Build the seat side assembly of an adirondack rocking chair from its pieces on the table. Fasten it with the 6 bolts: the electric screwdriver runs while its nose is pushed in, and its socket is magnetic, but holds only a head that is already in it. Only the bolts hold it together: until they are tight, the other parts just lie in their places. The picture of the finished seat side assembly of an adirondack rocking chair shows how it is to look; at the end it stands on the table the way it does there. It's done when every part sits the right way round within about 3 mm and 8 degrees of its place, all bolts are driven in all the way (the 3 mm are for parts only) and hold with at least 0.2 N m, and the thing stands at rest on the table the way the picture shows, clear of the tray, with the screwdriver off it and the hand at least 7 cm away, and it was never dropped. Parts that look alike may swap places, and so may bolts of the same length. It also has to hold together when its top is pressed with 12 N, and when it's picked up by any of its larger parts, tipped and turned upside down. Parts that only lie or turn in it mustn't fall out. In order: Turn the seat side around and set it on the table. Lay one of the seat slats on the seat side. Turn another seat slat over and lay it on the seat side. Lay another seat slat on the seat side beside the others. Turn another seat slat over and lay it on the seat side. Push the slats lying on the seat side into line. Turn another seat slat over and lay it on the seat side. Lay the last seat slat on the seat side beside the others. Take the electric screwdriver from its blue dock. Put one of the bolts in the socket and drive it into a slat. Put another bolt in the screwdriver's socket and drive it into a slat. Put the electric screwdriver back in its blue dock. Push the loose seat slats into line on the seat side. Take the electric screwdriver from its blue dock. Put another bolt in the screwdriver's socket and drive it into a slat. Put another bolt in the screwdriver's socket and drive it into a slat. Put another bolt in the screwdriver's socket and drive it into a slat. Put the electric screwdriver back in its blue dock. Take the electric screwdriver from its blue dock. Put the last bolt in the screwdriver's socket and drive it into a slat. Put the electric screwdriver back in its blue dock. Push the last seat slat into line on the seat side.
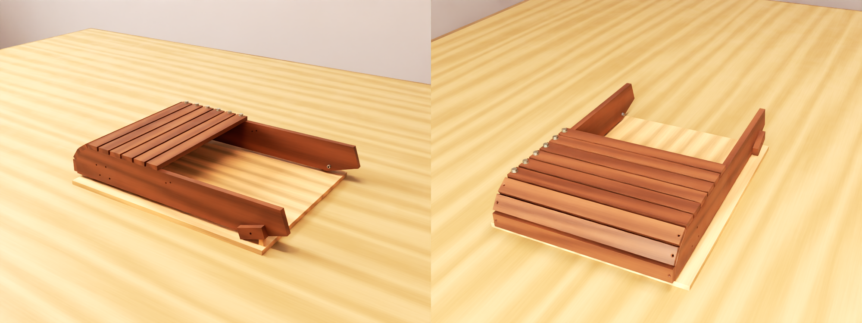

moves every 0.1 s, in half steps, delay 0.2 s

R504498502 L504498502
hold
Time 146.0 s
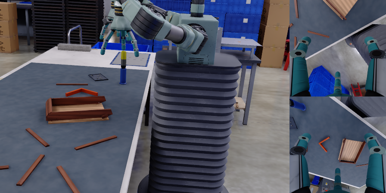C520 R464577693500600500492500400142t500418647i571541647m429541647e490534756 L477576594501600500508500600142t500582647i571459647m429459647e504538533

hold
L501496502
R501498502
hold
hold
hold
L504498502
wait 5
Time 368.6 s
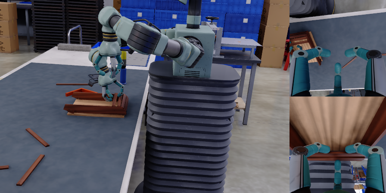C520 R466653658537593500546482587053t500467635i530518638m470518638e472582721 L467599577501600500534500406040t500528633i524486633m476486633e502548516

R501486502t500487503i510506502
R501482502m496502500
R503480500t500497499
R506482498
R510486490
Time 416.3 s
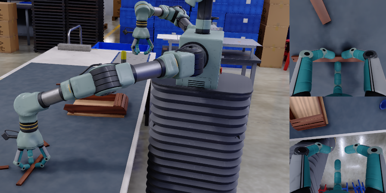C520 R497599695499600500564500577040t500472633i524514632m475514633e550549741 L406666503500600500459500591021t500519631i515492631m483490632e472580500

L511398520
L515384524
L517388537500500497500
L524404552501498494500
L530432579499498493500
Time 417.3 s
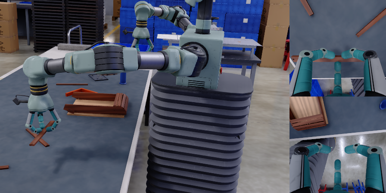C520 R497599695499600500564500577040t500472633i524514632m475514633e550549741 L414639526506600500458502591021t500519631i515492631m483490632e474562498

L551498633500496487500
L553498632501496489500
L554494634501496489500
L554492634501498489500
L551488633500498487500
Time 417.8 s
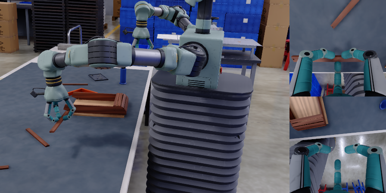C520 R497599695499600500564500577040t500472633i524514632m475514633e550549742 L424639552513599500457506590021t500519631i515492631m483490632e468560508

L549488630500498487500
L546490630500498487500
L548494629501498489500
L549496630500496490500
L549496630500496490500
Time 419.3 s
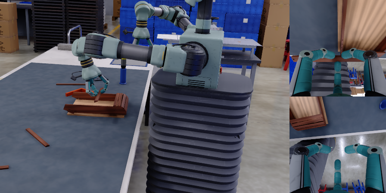C520 R498599695499600500564500577040t500472633i524514632m475514633e550549742 L452637631536593499455519587021t500519631i515492631m483491632e458566568

L543498617
L542496600501498492500
L535498575
L526496551
L515496529500500497500
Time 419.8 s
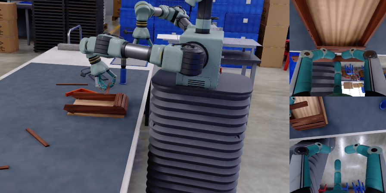C520 R498599695499600500564500577040t500472633i524514632m475514633e550549741 L460637654543590499455522587021t500519631i515492631m484491632e465571591

hold
hold
hold
hold
hold
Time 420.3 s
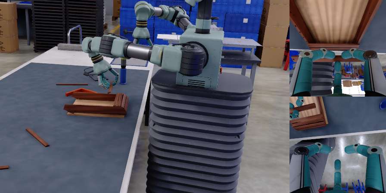C520 R498599695499600500564500577040t500472633i524514632m475514633e550549741 L461637658544590500455522587021t500519631i515492631m484491632e467572596

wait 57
L502502496
L502510493
L502526493501500502500
L502546490
L504560489
L505566491501498502500
L505558493
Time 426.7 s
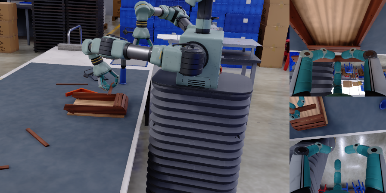C520 R498599695499600500564500577040t500472633i524514632m475514633e550549741 L461642657543590500455522587021t500519631i515492631m484491632e467575595

L505546496
L503532497
L502518499
L500510497
L500502497
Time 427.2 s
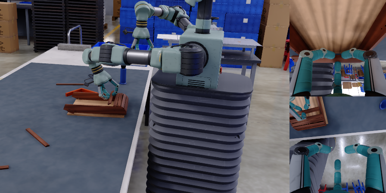C520 R498599695499600500564500577040t500472633i524514632m475514633e550549741 L462652657543590500454521586021t500519631i515492631m484491632e467582595

hold
hold
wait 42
L503494497
L502494499
L503496500
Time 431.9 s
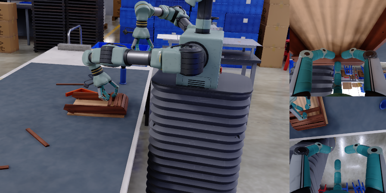C520 R498599695499600500564500577040t500472633i524514632m475514633e550549741 L461653657543590501454521586021t500519631i515492631m484491632e468582596

L501498502
L503502500
hold
hold
hold
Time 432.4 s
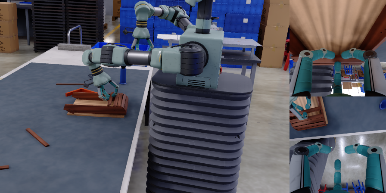C520 R498599695499600500564500577040t500472633i524514632m475514633e550549741 L461654658543590501454521586021t500519631i515492631m484491632e468582597

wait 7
Li499500500
Lt500501501i500499501m501501500
Lt500505501i505496501m496498500
Lt500506502i506495502m495497501
Lt500505501i507495501m495497500
Li504497501
Lm499499500
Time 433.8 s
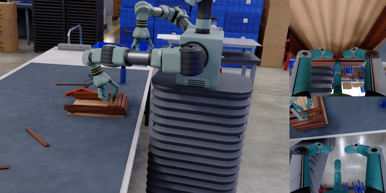C520 R498599695499600500564500577040t500472633i524514632m475514633e550549741 L461654658543590501454521586031t500524633i520488632m479488633e468582597

hold
Lt500503500i502499500m498499500
hold
Lm498499500
hold
Lt500505501i506496503m493496503
L502494496t500509507i514492513m486492513
L502492496t500521514i520489514m480488514
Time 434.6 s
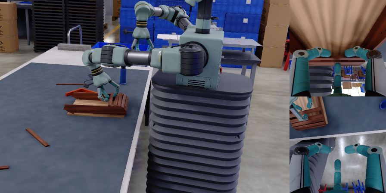C520 R498599695499600500564500577040t500472633i524514632m475514633e550549741 L461654658543590501454521586039t500528633i524486633m476486633e468582597

L502488496t500526512i519489509m482489509
L503486497i514492503m486492503
L503480497
L505476496
L505474493
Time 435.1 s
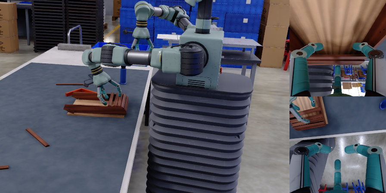C520 R498599695499600500564500577040t500472633i524514632m475514633e550549741 L461652658543590501454521586094t500556648i547473646m453473646e468581597

L507478487
L508484478500502500500
L509490472
L507494471
L508496478
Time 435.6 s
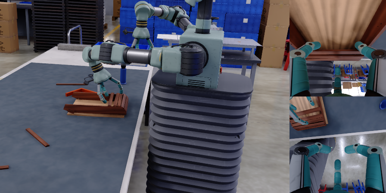C520 R498599695499600500564501577040t500472633i524514632m475514633e550549741 L462649656543590500455521587099t500558647i550471646m450471646e466578593

hold
hold
hold
hold
hold
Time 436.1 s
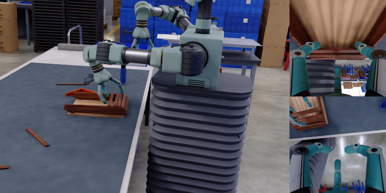C520 R498599695499600500564500577040t500472633i524514632m475514633e550549741 L462648653543590500455521587099t500558647i550471646m450471646e464578590

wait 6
L505498496
L509498495
L512498496
L516498497
L516498497
L516498497
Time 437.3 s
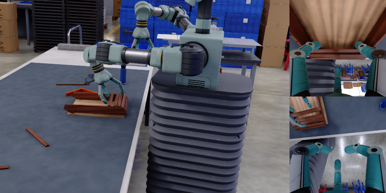C520 R498599695499600500564500577040t500472633i524514632m475514633e550549741 L463649653543590500455521587099t500558647i550471646m450471646e464578589

L513498497
L510498497
hold
hold
hold
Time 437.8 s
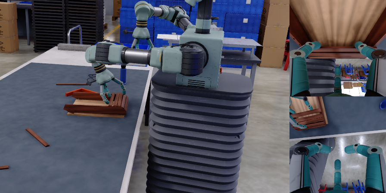C520 R498599695499600500564500577040t500472633i524514632m475514633e550549741 L466649653543590500455521587099t500558647i550471646m450471646e464578588

L500494497
L497484497
L493474498
L495464497
L496458498t500494500i495503500m505503500
L500456497500500503500
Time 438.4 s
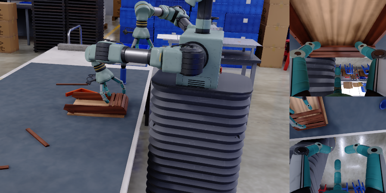C520 R498599695499600500564500577040t500472633i524514632m475514633e550549741 L465646653543590500455521587099t500558647i550471646m450471646e464576588

L505460496499500506500t500490500i492505500m509505500
L510468497500500516500t500498500i495503500m505503500
L514476499500500523500t500490499i485509498m515509498
L517482499501500530500t500477495i471517492m529516492
L520484499501500533500t500474494i470517490m530517490
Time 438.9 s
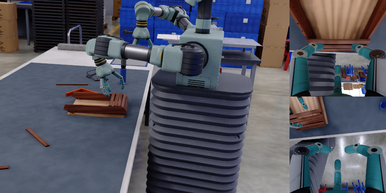C520 R498599695499600500564500577040t500472633i524514632m475514633e550549741 L465640653537593500454519587079t500549647i541477646m459477646e463570587

L521486501502500534500t500472490i470517484m530517484
L521486501501502536500t500484492i484509489m515509489
L521488501501502536500t500510500i512493496m488494496
L520488499501502533500t500511495
L519490498501500527500t500510496i516490501
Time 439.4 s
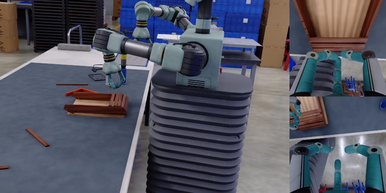C520 R498599695499600500564500577040t500472633i524514632m475514633e550549741 L468637654515599500451508587009t500518637i508496632m491495632e463562585

L516492497502500522500
hold
L506496498501500507500t500500499
hold
hold
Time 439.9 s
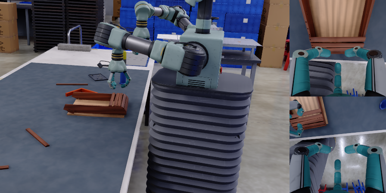C520 R498599695499600500564500577040t500472633i524514632m475514633e550549741 L470636654501600500451500587040t500528633i524486633m476487633e464558586

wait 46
L500498497500500497500t500505501i505497501m496497501
L493504498498500488500t500508506i512493511m488493511
L483514498498500476500t500522514i515491512m485491512
L469528497499500460500t500524512i519489510m481489510
L465536495499498452500t500520507i516491505m484491505
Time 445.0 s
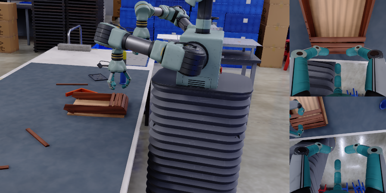C520 R498599695499600500564501577040t500472633i524514632m475514633e550549741 L469637654505600500451503587062t500537639i535480641m466480642e464560586

L469540494500498459500m489493502
L482540497500500472500
L493538498500500487500t500502500
L503536497
L507530497
